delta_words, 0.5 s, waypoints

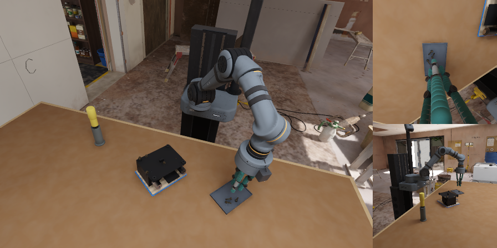R 228 610 412, -7 100 5, -98 -8 21, 20. Base. Camera 704, 5 63 78, 100 -8 0

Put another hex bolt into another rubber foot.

R right 20 down 58 near 6 tipnear 3 ccw 5 tipright 4 B500499500
